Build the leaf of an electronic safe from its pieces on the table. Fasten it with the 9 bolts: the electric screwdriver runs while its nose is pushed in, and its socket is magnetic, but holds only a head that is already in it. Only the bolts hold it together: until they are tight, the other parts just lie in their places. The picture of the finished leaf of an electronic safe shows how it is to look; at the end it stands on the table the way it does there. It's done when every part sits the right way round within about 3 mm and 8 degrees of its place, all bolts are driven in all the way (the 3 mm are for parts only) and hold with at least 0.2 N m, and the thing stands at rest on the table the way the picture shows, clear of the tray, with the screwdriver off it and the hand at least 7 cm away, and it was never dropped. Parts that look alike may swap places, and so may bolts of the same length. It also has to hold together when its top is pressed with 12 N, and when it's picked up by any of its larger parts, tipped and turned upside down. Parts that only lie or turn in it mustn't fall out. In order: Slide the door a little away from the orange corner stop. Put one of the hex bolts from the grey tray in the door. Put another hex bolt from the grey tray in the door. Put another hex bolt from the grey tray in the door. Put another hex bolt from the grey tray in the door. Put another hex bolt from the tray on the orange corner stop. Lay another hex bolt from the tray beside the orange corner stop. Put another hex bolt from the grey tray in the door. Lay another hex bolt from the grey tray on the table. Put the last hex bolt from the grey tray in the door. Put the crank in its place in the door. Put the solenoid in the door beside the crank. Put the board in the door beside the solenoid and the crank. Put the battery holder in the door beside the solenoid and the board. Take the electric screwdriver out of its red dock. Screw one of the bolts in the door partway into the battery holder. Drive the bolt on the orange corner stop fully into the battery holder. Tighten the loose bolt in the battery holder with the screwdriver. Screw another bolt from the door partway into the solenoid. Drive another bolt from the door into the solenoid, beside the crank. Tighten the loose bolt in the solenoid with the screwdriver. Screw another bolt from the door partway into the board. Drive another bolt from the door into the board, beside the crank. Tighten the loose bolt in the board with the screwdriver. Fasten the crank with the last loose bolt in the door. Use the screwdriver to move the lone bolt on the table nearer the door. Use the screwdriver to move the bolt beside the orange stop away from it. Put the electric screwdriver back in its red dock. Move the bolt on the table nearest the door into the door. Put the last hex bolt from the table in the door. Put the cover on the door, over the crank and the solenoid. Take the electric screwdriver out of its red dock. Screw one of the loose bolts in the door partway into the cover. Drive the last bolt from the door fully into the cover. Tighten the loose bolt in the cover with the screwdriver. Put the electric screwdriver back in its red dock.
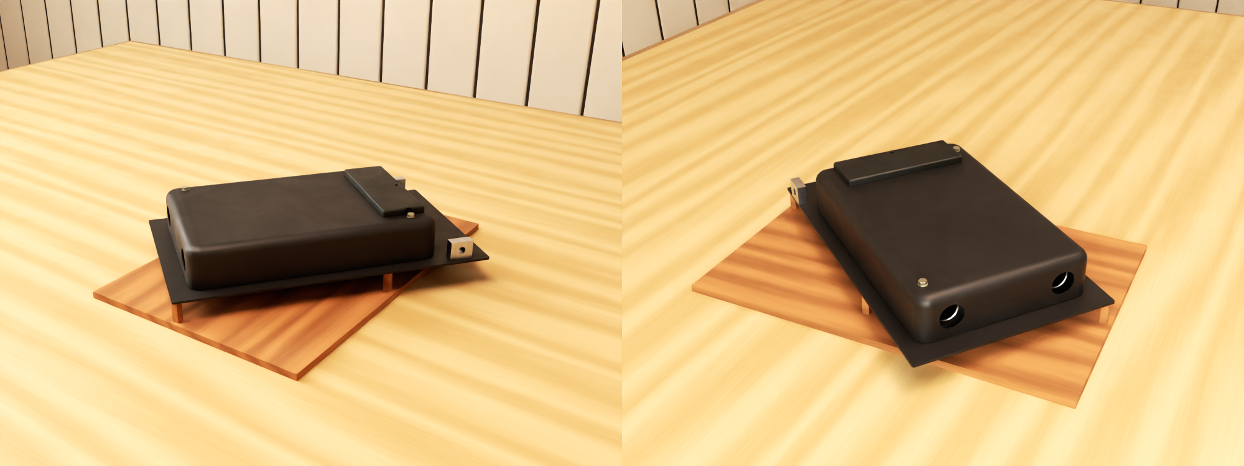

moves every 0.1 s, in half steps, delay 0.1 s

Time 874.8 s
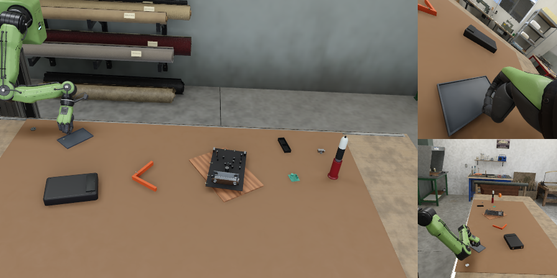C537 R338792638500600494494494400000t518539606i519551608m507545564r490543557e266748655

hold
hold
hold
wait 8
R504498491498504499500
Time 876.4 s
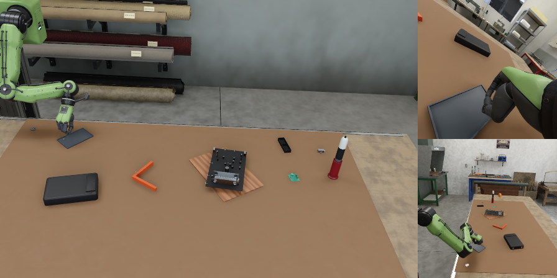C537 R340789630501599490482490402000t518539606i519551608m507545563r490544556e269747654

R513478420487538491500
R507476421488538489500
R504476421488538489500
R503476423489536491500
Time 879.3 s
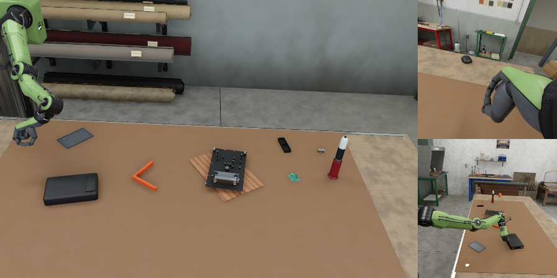C537 R316761568490591460401495515000t518539606i520551608m507545563r490544556e301714639

B511500500
B517500500
Rt501505498 B523500500
B529500500
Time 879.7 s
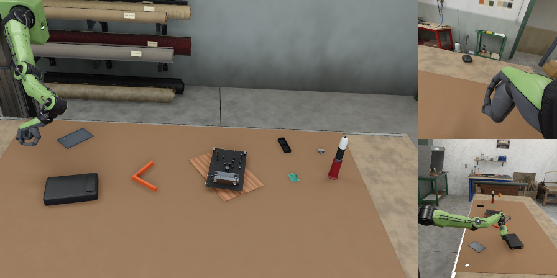C537 R321761568490591460401495515000t518539606i520551608m507545563r490544556e305714639

B534500500
B539500500
B545500500
B550500500
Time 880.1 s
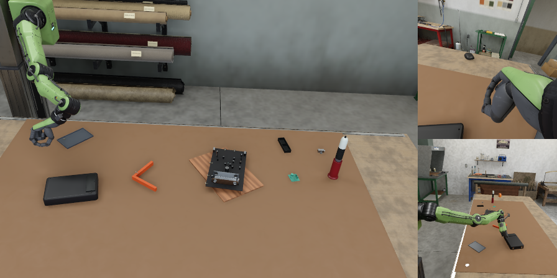C537 R336761568490591460401495515000t518539606i520551608m507545563r490544556e318714640

B554500500
B558500500
B562500499
B566500499
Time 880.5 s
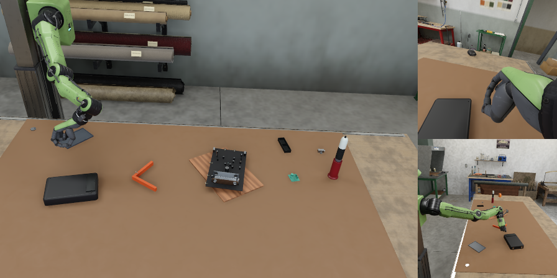C537 R359761568490591460401495515000t518539606i520551608m507545563r490544556e340714640

B569500500
B571500500
B573500500
B575500500
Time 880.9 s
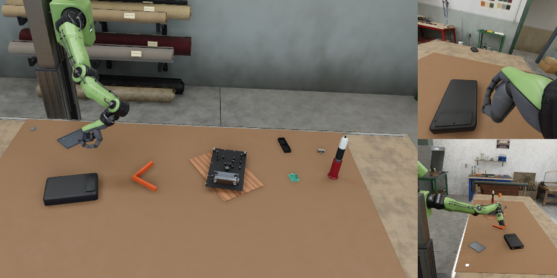C537 R391761569490591460401495515000t518539606i520551608m507545563r490544556e376714641

B577500500
B578500500
B579500500
B579500500
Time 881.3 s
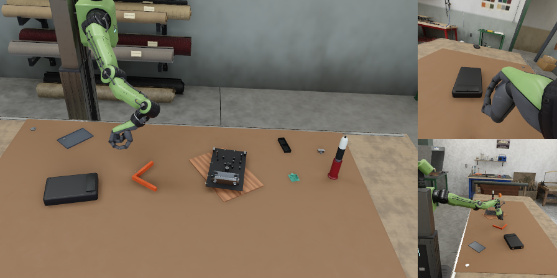C537 R419761570490591460401495515000t518539606i520551608m507545563r490544556e400714641

B578500499
R498500499 B576500499
B575500500
R500500500 B573500500
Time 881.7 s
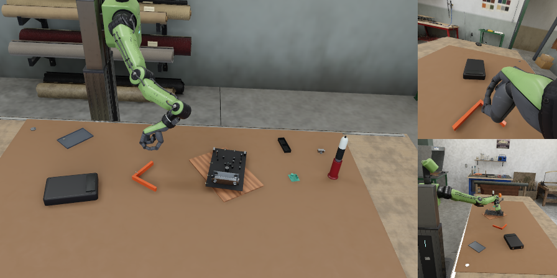C537 R451761570490591460401495515000t518539606i520551608m507545563r490544556e432714642

B572500500
B569500500
B566500500
B562500500
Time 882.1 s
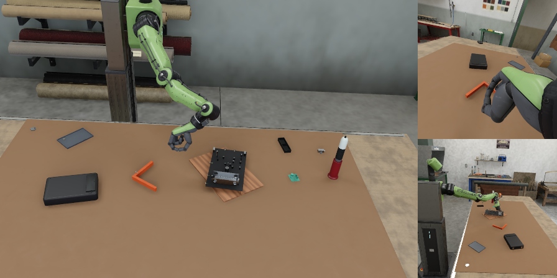C537 R484761571490591460401495515000t518539606i520551608m507545563r490544556e468714642

R499498502 B558500499
B553500500
B549500500
B544500500
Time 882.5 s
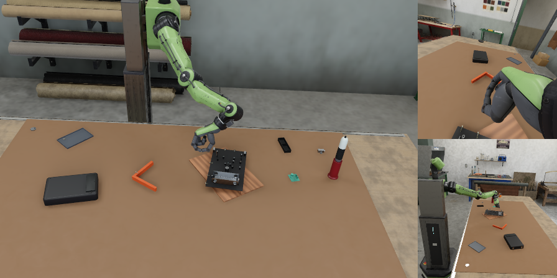C537 R506761571490591461401495515000t518539606i520551608m507545563r490544556e491714643

B539500500
B534500500
B528500500
B522500500
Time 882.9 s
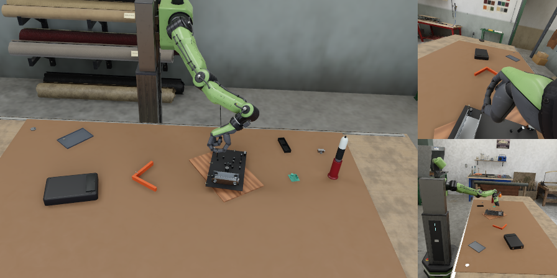C537 R521761571489591461401495515000t518539606i520551608m507545563r490544556e505714643

B516500500
B511500500
B505500499
R492500495500502500500 B501500490
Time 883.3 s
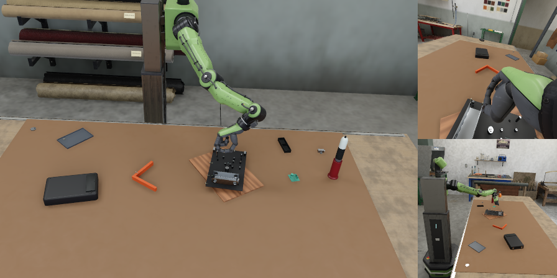C537 R526761572489591461401495515000t518539606i520551608m507545563r490544556e510714643

R469500485500506500500 B500500475
R440498471502510501500 B500500461
R433500471502512501500 B500500459
B500500471
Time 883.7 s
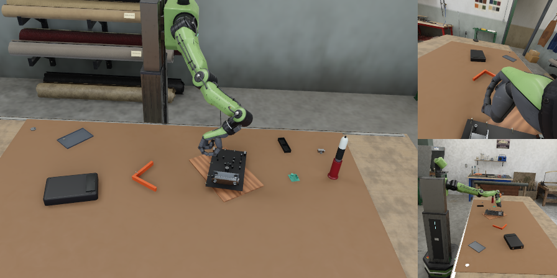C537 R503761564484591463404494527000t518539606i520551608m507545563r490544556e502712639

R513498505498498499500 B500500484
R544498516498492499500t501505498 B500500482
R522500509500496500500 B500500468
R472500493500504500500 B500500458
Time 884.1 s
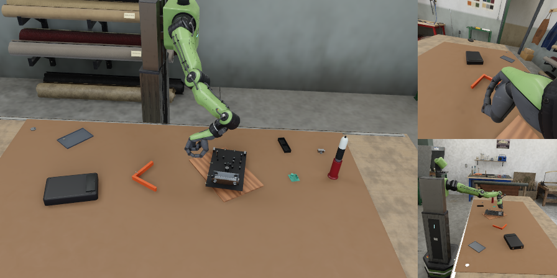C537 R490761561481591464406495534000t518539606i520551608m507545563r490544556e491712635

R453500487500508500500 B500500463
R490500498500502500500 B500500479
R539498509500494500500 B500500485
R545498510500492500500 B500500477
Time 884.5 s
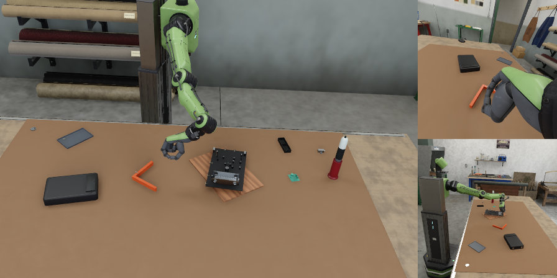C537 R470761558479592466410495543000t518539606i520551608m507545563r490544556e481710632

R500500500500500500500 B500500463
R456500492500506500500 B500500460
R464500495 B500500472
R515498504500498500500 B500500485
